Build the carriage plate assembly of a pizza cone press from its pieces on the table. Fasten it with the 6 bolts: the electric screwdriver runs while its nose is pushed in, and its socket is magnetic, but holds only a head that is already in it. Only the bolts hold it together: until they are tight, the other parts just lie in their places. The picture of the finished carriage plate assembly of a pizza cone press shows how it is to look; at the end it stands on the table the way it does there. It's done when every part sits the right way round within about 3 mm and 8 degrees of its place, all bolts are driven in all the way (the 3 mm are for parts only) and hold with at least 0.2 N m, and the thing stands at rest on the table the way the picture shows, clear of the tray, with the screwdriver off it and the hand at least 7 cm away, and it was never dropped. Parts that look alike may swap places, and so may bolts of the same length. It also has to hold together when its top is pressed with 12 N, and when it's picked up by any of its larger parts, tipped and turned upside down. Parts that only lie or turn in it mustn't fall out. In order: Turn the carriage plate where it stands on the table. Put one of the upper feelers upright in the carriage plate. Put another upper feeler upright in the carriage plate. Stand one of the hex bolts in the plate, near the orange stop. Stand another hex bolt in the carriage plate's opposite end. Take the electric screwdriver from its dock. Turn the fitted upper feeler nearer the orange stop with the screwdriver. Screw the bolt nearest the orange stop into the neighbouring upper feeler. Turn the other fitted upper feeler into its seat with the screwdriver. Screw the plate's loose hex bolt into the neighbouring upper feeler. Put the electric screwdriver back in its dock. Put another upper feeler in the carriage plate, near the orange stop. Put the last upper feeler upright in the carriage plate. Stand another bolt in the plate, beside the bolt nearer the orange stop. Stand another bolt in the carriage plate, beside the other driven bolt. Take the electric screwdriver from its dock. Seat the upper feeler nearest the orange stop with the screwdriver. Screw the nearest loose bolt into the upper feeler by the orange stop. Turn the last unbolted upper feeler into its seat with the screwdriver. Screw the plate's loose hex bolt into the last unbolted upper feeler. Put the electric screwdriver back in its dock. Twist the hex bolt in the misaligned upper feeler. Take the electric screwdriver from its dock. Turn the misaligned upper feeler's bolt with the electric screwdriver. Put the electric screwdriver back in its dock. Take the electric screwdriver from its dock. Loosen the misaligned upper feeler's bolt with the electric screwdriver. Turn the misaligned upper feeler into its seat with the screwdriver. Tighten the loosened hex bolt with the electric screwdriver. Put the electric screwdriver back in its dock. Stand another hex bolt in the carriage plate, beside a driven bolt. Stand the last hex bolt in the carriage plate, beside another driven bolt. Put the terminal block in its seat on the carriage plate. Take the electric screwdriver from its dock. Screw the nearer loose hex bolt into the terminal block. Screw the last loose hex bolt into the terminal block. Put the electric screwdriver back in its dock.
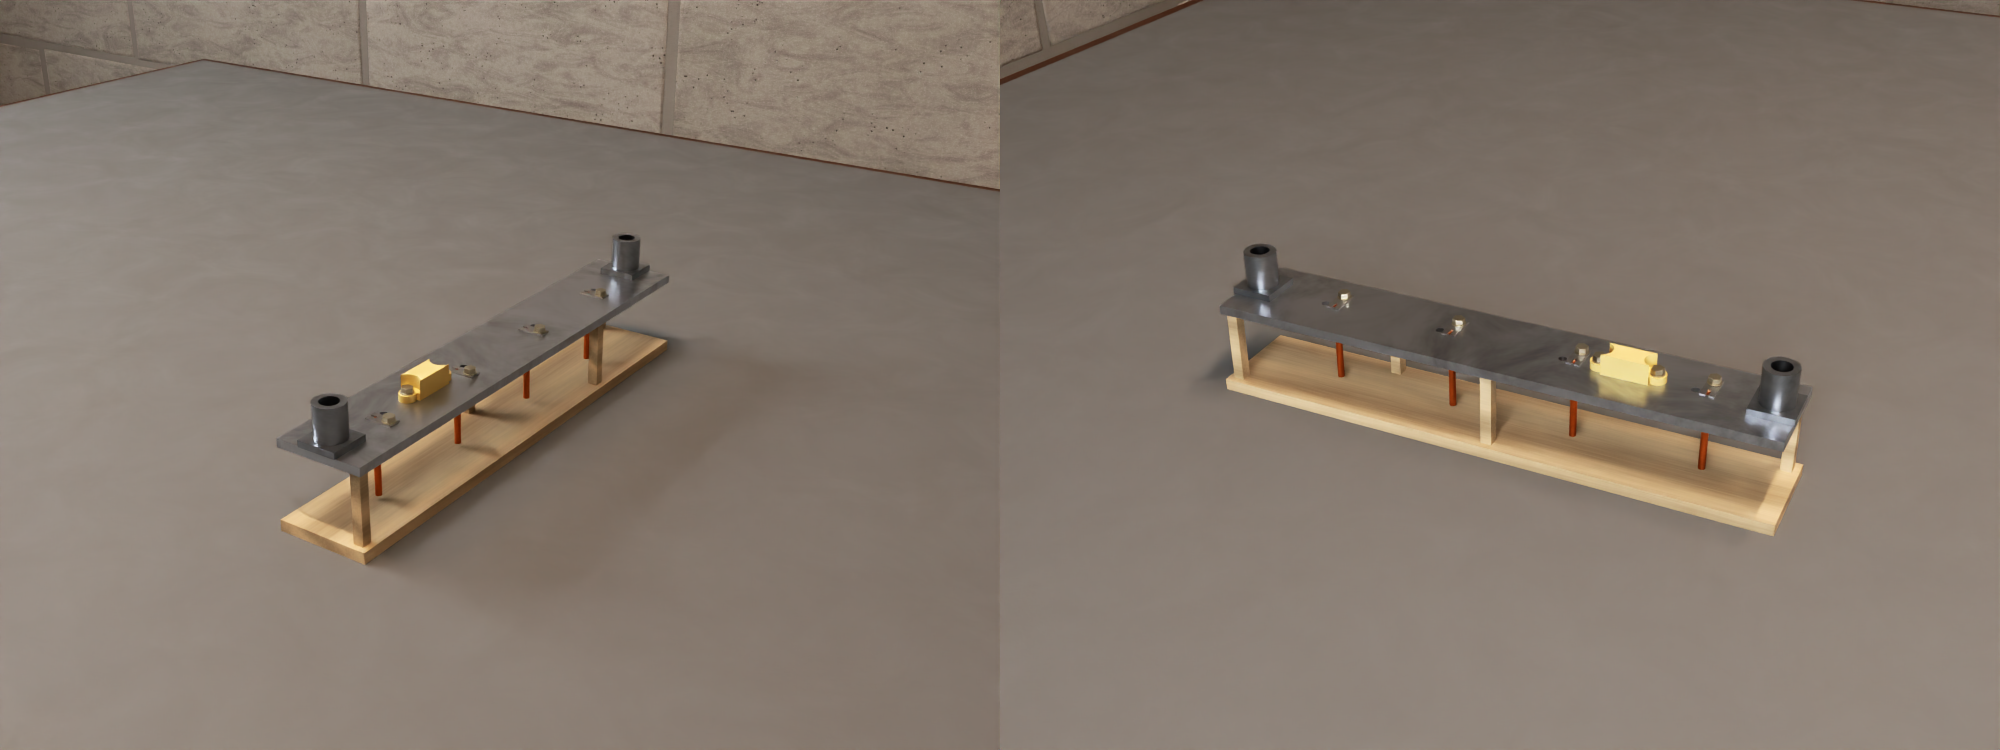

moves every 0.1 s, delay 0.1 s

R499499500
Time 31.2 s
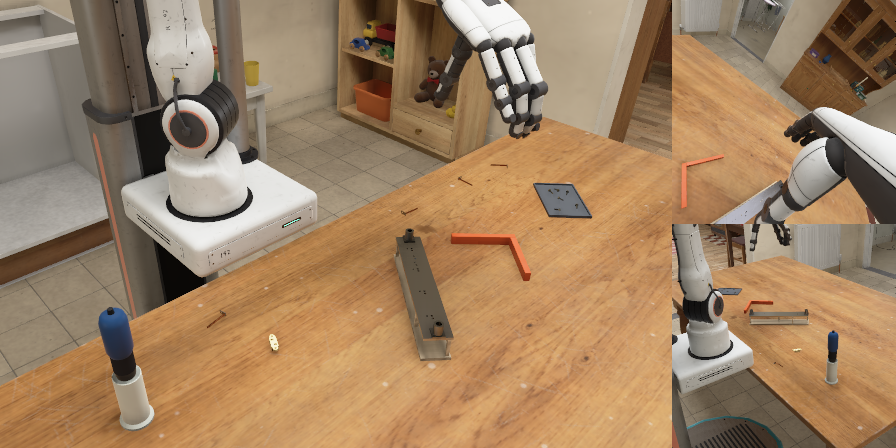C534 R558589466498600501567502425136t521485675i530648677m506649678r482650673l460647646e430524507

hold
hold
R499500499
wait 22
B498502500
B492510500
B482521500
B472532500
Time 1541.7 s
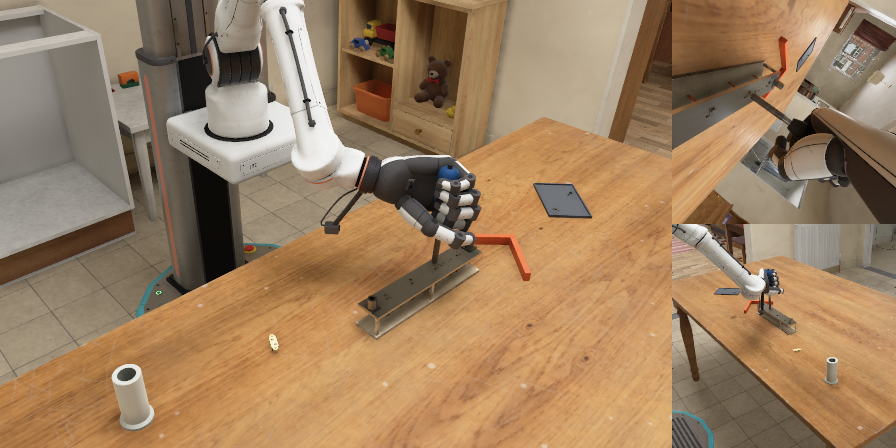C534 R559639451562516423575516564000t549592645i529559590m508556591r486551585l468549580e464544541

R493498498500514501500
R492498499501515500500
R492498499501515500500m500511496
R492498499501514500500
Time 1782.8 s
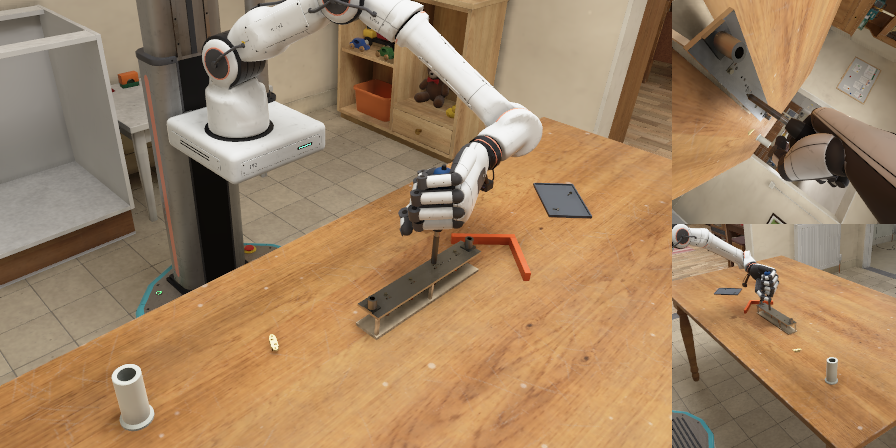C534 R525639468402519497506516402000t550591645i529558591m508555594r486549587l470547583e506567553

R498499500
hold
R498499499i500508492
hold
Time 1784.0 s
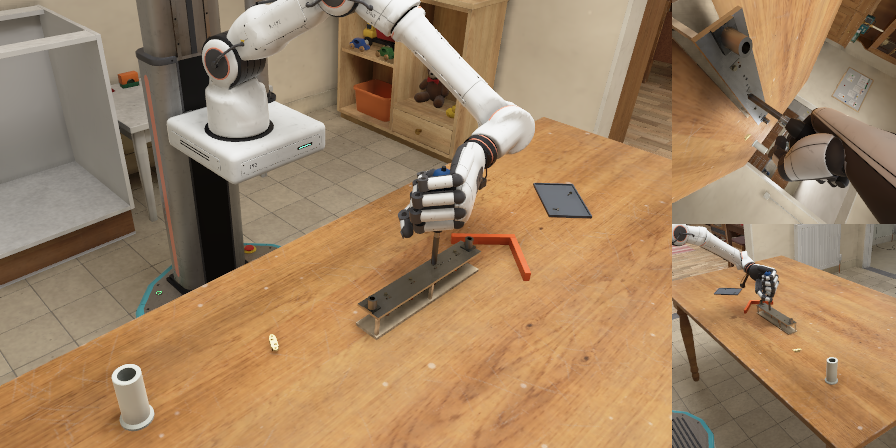C534 R525640466403519488515517403000t550591645i529558591m508554594r486549587l470548583e504564554

R499498497500493499500
R499499496500493499500
R499499496500493499500
R499500496500493499500
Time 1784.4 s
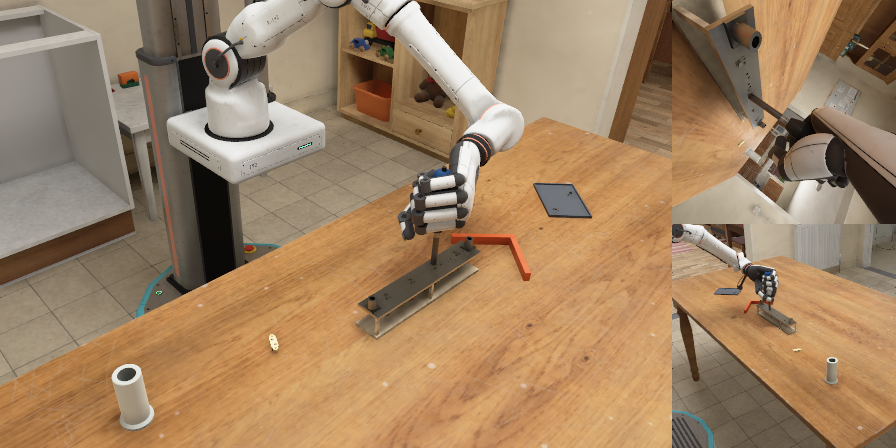C534 R525640464404518478525517405000t550591645i529558591m508554594r486550587l470548583e502560556

R499500496500493498500
R499500497500493499500
R500500497500493499500
R500500497500493499500m499510490
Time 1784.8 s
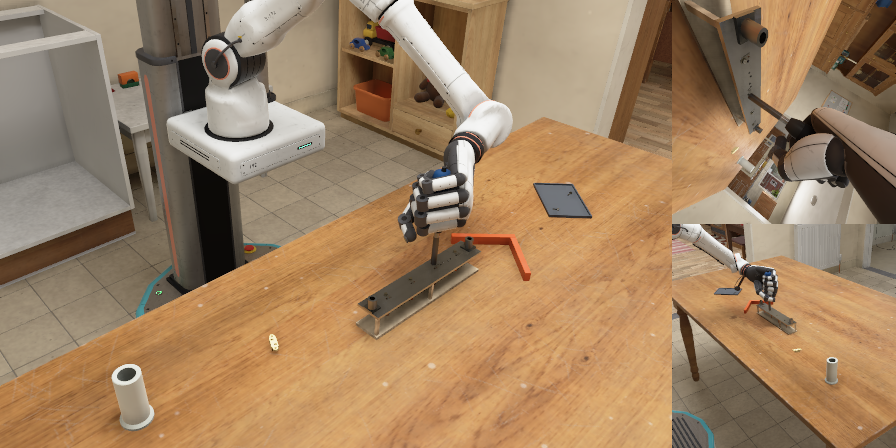C534 R526640461407519468535516408000t550591645i529558591m508554594r486550587l470548583e499556557

R499499497500495499500
R499499499500497500500
R499499500500499500500
Rr499508491
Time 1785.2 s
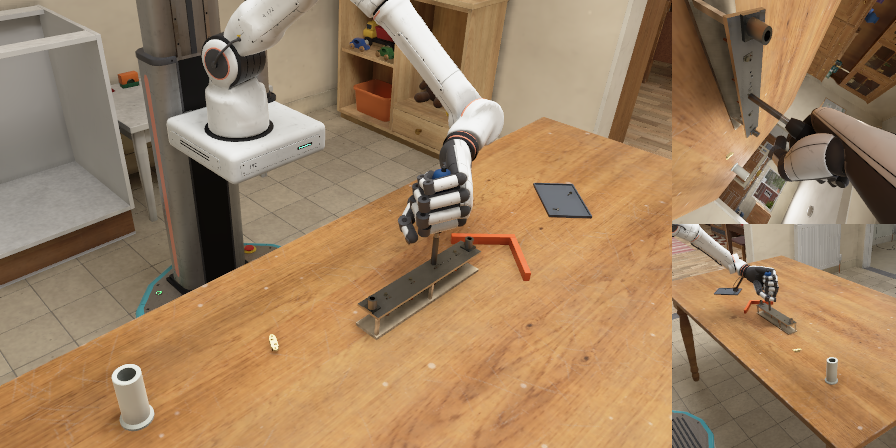C534 R526640460409519462541516410000t550591645i529558591m507555594r486550587l470548583e498554558

Rl500508490
hold
Rm500510489
hold
Rl499508491
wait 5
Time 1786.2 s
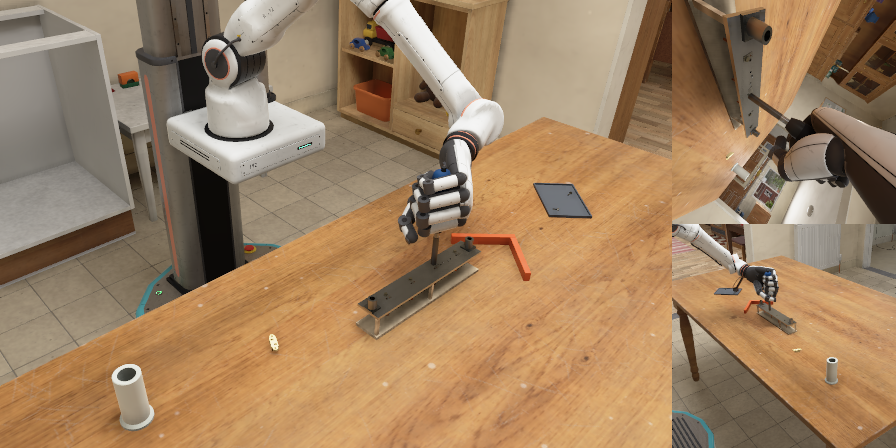C534 R526640460409519463541516410000t550591645i529558591m508555594r486550587l470548583e498554558

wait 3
R500499498500496500500
R501499494500490499500
R502499492500485499500l498508491
R503498492500483499500
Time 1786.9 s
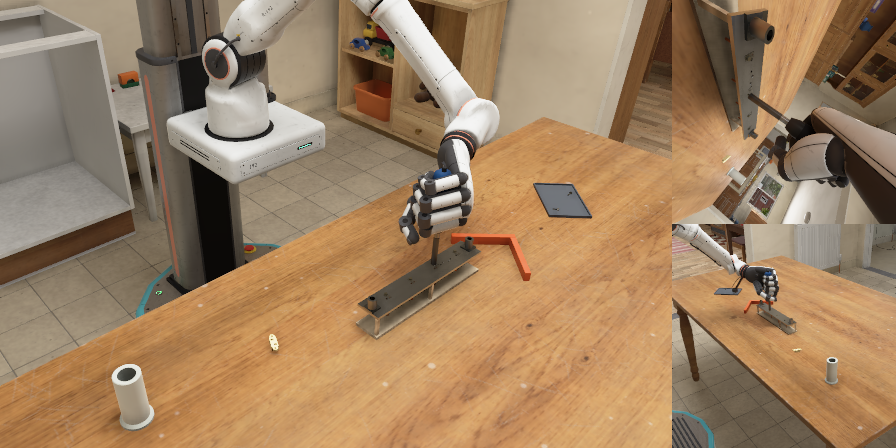C534 R526640459411519459545516412000t550591645i529558591m508555594r486550587l470548583e496552559

R504498492500483499500r499509492
R504498492500484499500
R504499493500484499500
R504499493500483499500
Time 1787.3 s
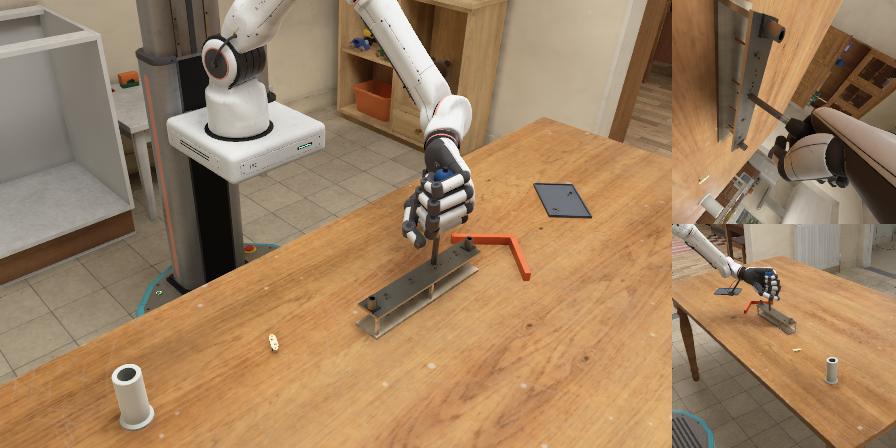C534 R530640454425519436567517427000t550591645i529558591m508555594r486550587l469548583e490546561

R505499493500483499500
R505499494500483499500l499508491
R506499494501483499500
R506498495501483499500
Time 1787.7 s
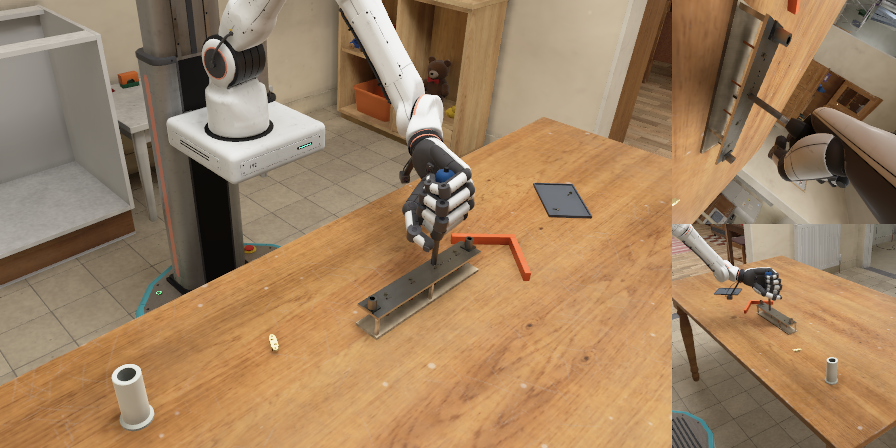C534 R533640451441518421581516443000t550591645i529558591m508555594r486550587l469548583e483541561

R506498495500484499500l499507490
R507499496500483499500m500509489
R508499496501483499500
R507499496501483499500
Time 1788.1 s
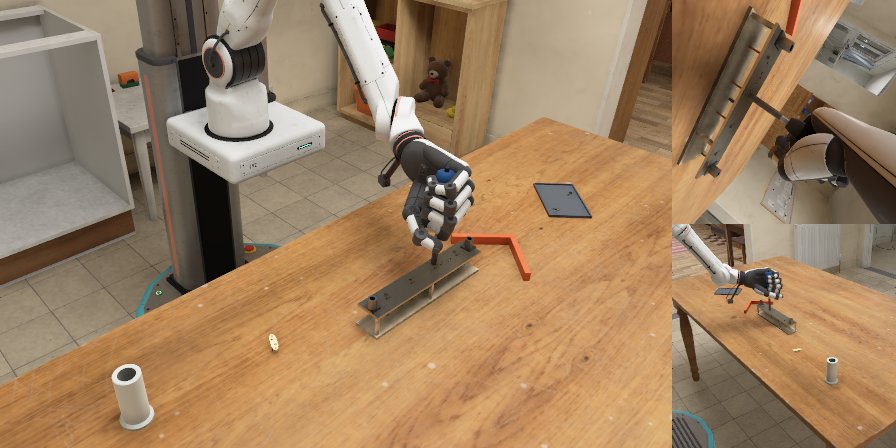C534 R538640448465518408593516467000t550591645i529559591m508555593r486550587l470548582e477538561

R508498497501483499500
R508498498501483499500
R508498498501483499500m500510490
R508499499501483499500
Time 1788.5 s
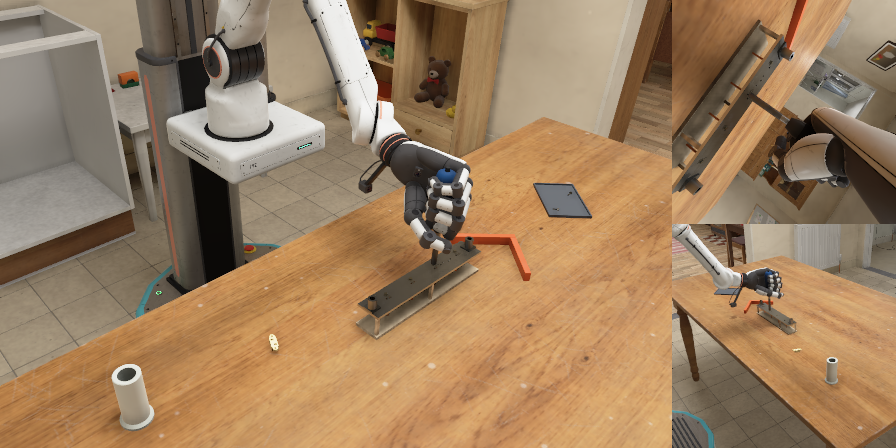C534 R543640447485518403598516488000t550591645i529559591m508554593r487550586l470548582e472537559

R506499499501487500500l500508491
R503499500501493500500m500509491
hold
hold
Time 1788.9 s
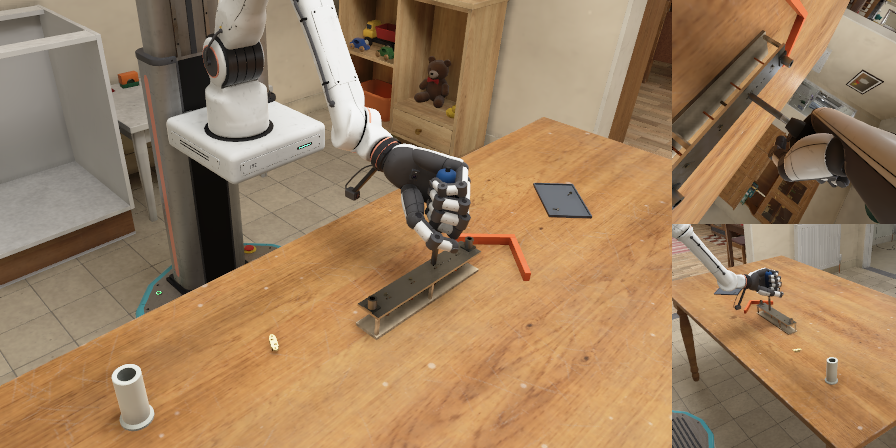C534 R547640447505518402598516509000t550592645i529559590m508555593r487550586l470548582e469537556

hold
R500499501501498500500l499508492
R504499501501492500500
R508499501501486500500
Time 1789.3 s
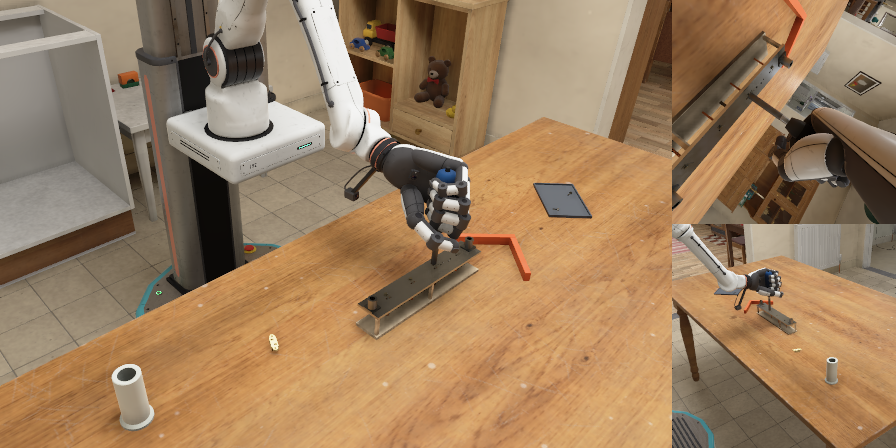C534 R547640447507519402598516510000t550592645i529559590m508555593r487550586l470548582e469537556

R509499501501483500500
R509499502501482500500m499509492
R509499503501482500500
R509499504501481500500
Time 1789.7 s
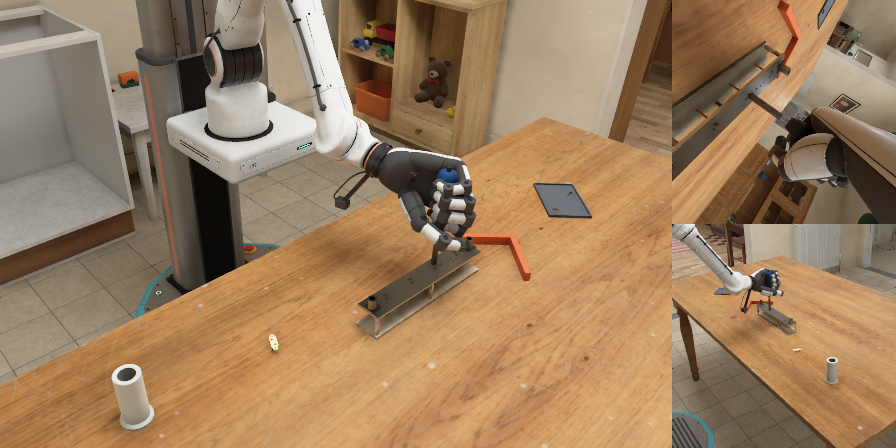C534 R553640448529519406593516532000t550592645i529559590m508555593r487550586l470548582e466538552

R508499505501481500500
R508499505501482500500
R508499506501482500500
R508499506501482500500
